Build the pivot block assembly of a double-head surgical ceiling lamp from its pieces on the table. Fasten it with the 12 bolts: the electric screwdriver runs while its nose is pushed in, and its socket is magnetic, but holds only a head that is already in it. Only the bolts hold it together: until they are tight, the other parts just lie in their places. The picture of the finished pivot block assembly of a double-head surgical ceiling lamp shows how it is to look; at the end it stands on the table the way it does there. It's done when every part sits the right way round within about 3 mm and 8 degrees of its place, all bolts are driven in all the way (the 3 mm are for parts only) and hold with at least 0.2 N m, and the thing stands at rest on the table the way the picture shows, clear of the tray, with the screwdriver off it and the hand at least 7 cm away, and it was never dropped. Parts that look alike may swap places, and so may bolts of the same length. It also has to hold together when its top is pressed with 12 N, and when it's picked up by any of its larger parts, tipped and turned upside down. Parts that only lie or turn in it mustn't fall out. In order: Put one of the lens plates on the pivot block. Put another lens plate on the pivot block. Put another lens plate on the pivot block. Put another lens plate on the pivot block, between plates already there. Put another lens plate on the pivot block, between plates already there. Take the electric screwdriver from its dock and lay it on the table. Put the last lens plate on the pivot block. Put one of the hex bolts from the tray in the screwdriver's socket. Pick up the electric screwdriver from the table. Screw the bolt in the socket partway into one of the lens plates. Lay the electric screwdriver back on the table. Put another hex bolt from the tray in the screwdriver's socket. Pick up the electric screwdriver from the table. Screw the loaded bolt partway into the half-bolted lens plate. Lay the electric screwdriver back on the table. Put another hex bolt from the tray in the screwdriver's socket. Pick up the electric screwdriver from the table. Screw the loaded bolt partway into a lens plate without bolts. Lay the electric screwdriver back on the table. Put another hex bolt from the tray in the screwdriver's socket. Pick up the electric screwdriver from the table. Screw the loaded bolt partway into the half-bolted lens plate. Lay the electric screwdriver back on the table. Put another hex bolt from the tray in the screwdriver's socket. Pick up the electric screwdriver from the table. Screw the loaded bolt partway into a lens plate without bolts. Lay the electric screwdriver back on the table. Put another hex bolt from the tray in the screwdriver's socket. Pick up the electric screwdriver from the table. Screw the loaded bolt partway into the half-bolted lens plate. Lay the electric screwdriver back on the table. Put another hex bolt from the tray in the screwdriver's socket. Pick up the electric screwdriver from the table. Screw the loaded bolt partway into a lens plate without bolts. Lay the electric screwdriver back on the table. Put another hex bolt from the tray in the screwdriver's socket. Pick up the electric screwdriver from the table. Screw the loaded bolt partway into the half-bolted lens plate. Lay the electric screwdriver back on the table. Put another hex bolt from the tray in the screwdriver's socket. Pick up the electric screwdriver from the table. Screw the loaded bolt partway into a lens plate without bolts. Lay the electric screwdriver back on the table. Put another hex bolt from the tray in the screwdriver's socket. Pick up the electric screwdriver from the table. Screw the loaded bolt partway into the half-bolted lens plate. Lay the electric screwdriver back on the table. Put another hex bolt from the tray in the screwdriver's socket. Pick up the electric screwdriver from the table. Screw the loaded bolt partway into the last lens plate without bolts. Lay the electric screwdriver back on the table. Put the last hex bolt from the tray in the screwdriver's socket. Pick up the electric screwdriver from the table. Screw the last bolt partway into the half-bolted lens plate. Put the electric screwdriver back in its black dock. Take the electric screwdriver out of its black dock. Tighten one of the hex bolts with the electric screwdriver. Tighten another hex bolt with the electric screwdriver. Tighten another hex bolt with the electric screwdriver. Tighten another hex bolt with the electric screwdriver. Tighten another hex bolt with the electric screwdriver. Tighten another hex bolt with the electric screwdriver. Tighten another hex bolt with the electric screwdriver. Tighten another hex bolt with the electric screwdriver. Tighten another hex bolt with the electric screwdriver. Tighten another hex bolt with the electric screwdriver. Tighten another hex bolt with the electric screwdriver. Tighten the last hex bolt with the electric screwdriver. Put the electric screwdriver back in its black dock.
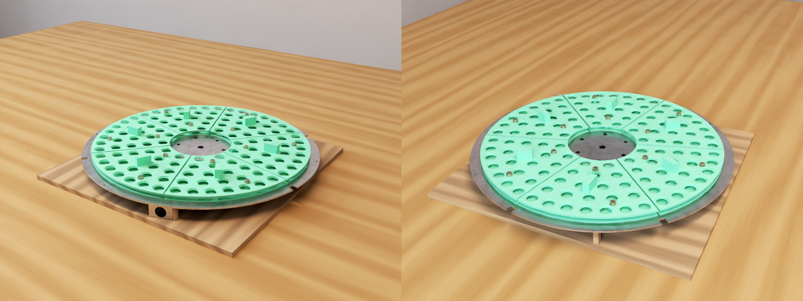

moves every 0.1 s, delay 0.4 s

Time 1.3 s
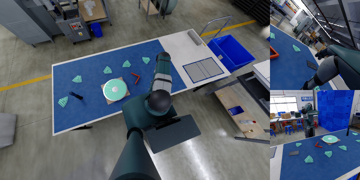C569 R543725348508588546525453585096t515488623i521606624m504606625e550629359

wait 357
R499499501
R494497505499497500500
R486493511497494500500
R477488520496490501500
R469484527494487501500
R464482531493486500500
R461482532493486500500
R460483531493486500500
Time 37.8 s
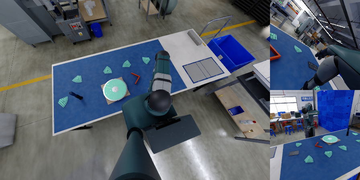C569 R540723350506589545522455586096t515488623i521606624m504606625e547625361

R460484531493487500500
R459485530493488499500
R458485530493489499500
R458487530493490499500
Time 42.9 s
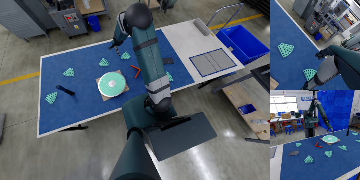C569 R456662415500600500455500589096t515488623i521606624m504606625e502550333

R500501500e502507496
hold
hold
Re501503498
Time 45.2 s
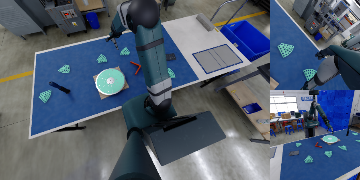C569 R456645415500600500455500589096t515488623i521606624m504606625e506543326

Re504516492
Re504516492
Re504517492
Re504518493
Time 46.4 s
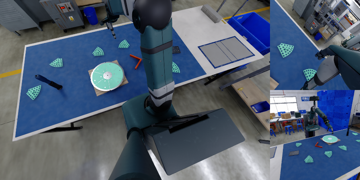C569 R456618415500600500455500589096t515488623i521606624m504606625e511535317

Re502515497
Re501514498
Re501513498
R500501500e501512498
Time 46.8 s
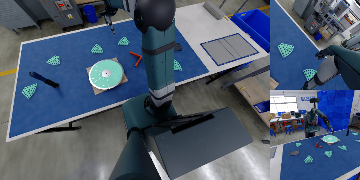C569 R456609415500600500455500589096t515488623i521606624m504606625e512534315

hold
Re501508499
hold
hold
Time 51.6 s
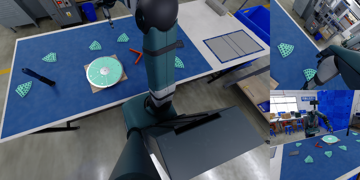C569 R456600415500600500455500589074t515488623i517605624m505550596e513534313

R501503502t500509502i500485502
R502509507501499499500t500512501i500483498
R504517515502497497500t500511501i500485496
R506526525503496496500t500510498i500488486
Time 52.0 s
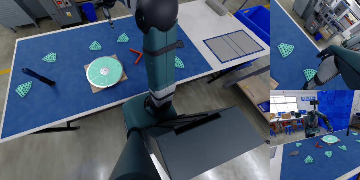C569 R456600415500600500455500589072t515488623i515605624m506544576e513534313

R508534532504495495500t500510493i501488485
R509540535505494494500t500512486i501489488
R509540535505494494500t500511484i501490494
R510539535505494494500t501511488i500498499
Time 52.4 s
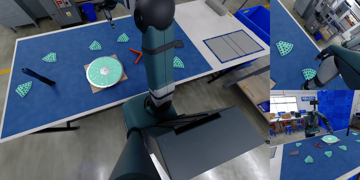C569 R457604420503600502452500588051t515499624i515587622m506544574e512535316

R511539535505494494500t500508495i500499499
R513539535506494494500i501495498m500500499
R515539534505494494500t500510498i502487496m500500497
R516539533505494493500t501514495i503483493
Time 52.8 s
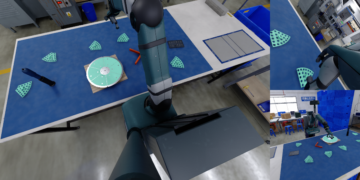C569 R461621434511599508445499584029t516514610i516573608m506544574e509543328

R515538530505495494500t502514495i502487496m500500497
R512536525504496495500t501496501i499508504m500500503
R509533519503497496500t500492503i498512506
R506531512502498498500i498512505
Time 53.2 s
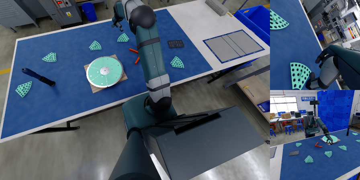C569 R467637449519597516438500578016t516524607i518565605m506544572e507555340

R502527506502499499500i499505501m500500501
R500520502
R500514500
hold
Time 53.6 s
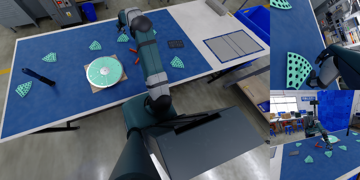C569 R472652459525595521434501575015t517525606i518568607m506544574e507568349

hold
R500500500
hold
hold
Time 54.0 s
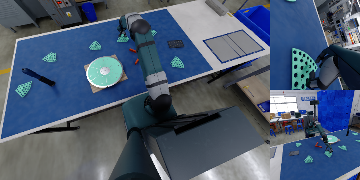C569 R472660460525594522433500574019t517524607i517571608m506544574e506573352

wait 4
R500505501
R501511502
R502514501
R501511501
R500509500
R500509500
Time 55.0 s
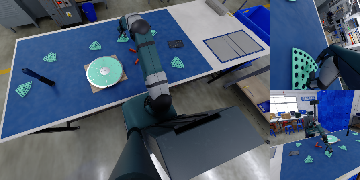C569 R472660460525594522433500574019t517523607i517571608m506544574e506574352

R500506500
hold
hold
hold
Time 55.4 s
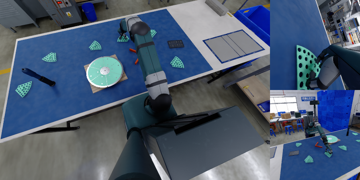C569 R473665460525594522433500574019t517523607i517571608m506544574e506577353

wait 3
Rt501505500i501495501
Ri501495500
hold
Ri500497500
Rt500501500
Rt500499500i499500500
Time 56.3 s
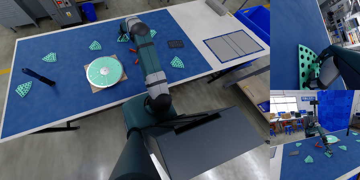C569 R473667460525594522433500574018t517524607i517570608m506544574e506577354

Rt500501498i501496498m500500499
Rt500506497i501492497m500500497
Rt501508496i502490496
R500500500t501512495i502488495m500500497
Rt501513495i502488494m500500497
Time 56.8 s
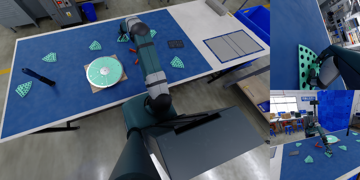C569 R473667460525594522433500574011t518528607i517565608m506544574e506577354

Rt501514494i502487494m500500497
Rm500500497
Rt501511495i502488495m500500497
Rt501509496i502490496m500500497
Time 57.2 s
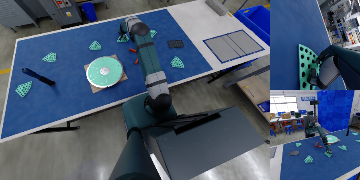C569 R473667460525594522433500574006t518531605i518560606m506544571e506577354

Rt501507496i502492496m500500497
Rt500505497i501494497m500500497
Rt500503498i501496498
R500501500499501501500t499502499m500501498
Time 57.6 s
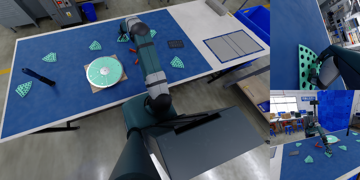C569 R473667460525594523433500574005t518532606i518560607m506544567e506577354

R500501501497504503500t500501499i501497499m500501499
R500501501496507505500i500497499m500501500
R501501501495510506500m500500502
R501501500494511507500
R501501500495511507500
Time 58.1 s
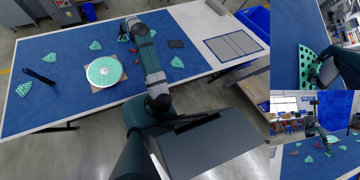C569 R473667460525594522434500575005t518532606i518561607m506544564e506577354

R501501501496511507500
R502500501496512507500
R501500501496512508500
R501500500496512508500i501496498
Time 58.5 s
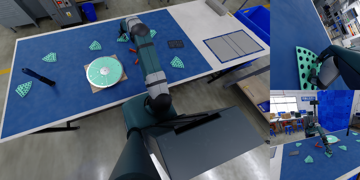C569 R472667460519597512444500583006t518532606i518561608m506545565e506579354

R501500499496511507500
R501501500497511507500
R501501500498511508500
R501501500498512508500
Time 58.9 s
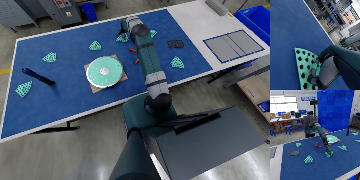C569 R472667460509599504458500591006t518532606i518561608m506545565e507580355

R500500500498512508500t500502499m500500499
R500500500498511508500
R501501500499511508500m500500498
R501501500499511509500
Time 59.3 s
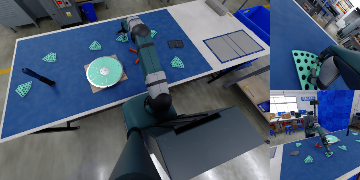C569 R472667459499600499474500596006t518532606i518561607m506545565e507580355

R500501499499511509500
R500502499500511509500
R501502499500511509500
R501501500500511509500i500495498
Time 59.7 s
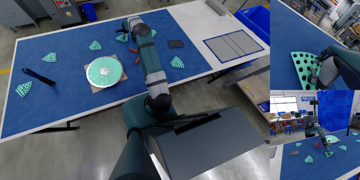C569 R472667459486599498490500600006t518532606i518561607m506545564e508578355

R501501500501509508500
R500501500501507506500
R500501500500505504500t500501499i500497499
R500500500500502502500t500501500i500499500
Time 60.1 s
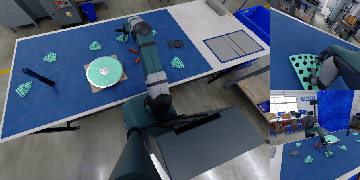C569 R471667459474596501506500600006t517532606i518561607m506545563e508577354

Rt500498500i500502500
Rt500495501i500504500
hold
hold
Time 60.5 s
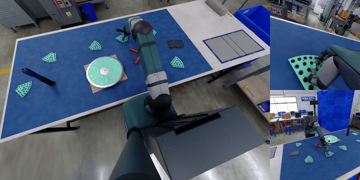C569 R471667459465593505517501599006t517532606i518561608m506545563e509575354

Rt500499500
hold
hold
hold
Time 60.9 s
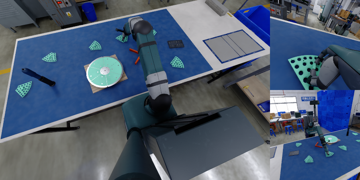C569 R471667459465593506517501599011t517529607i518564608m506545563e509575353

hold
hold
Rt499499500
Rt499499499
hold
hold
Rt500500501m500499502
hold
Rt501501501
Rm500500501
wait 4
R499501500
R498501500m500500509
R498501500t500503499i500497499m500500508
Rt500505498i500495498m500500504
Rt501508497i501493497m500500497
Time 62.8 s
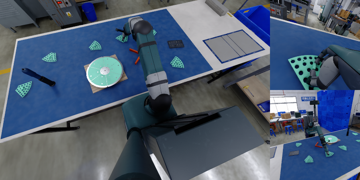C569 R471667459465593506517501599012t518528607i518565608m506544565e509575353

Rt501511495i502490495m500500497
Rt501514494i502487493m500500497
Rm500500497
Rt501514493i503486493
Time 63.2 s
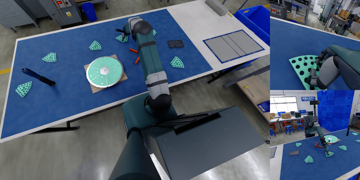C569 R470667459464593505517501599008t518530606i518563607m506544572e509575354

Rt501513493i503486493m500500497
R500500500t500512494i502487494m500500497
Rt499511494i501488494
Rt499509495i501489495m500501498
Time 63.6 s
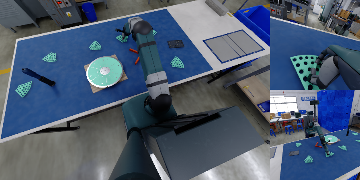C569 R470668459464593506517501599005t518533606i518562607m506544568e509575354

Rt500508496i502491496
R499500500500501501500t500507496i502492496m500501499
R499500500501504504500t499507497i501493497m500501499
R499500499502507507500t499506497
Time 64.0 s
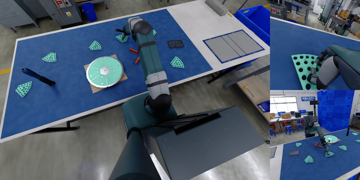C569 R470667459464593506517501599005t519533606i518562607m506544565e509575354

R500500499502508509500i501494497
R500501499502509509500t500505497
R500501500503509510500
R500501500503507509500t500505498
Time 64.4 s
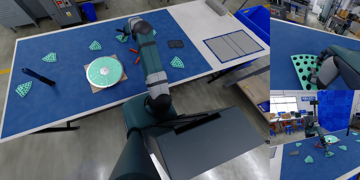C569 R470667459462592507519500598005t519533606i518562607m506545563e509575353

R501501499502505507500
R501501499501503504500t500502499i500497499
Rt501500500i500499500
Rt500498500i500502500
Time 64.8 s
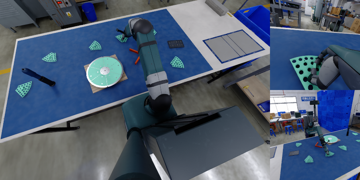C569 R469667459452586516531500595006t518533606i518562607m506545563e509573353

Rt500496501i500504500
hold
hold
Rt500499500
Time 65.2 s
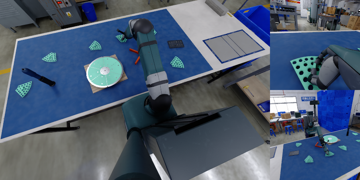C569 R470667459447583520536500593006t518532606i518562608m506545563e509573352

hold
Rt499499499
hold
hold
hold
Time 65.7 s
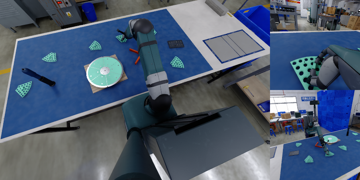C569 R470667459447583520536500593012t518529606i518566607m506545563e509573352

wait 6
Ri499500500
hold
hold
hold
hold
R499500500
R498500501
R497500501t500500501i500499500m500498511
Rt501503500i501496499m500498510
Rt501507498i501493497m500499505
Rt501510496i502491496m500500497
Rt501509497i501492497m500500497
Rt501514494i502488494m500500497
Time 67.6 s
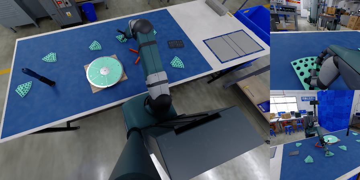C569 R469667460447583520536501593012t517528605i517566607m506544564e509573353

Rm500500497
Rt501514493i503486493
Rt501513493i503487494m500500497
Rt500512494i502488495
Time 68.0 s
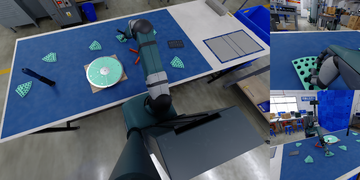C569 R469667460447583520536501593006t518532605i518562606m506543568e509573353

Rt500510495i500489495m500501498
Rt500508495i500491495
Rt501507496i501492496m500501499
Rt501506497i501493497m500501499
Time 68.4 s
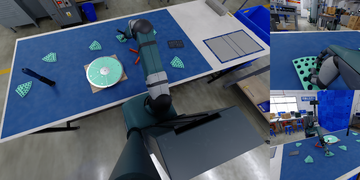C569 R469667460447583520536501593004t519533606i520562607m506543565e509573353

R500497500i501494497
R500492500t501505498i501494498
R500488500
R500489500i501495498
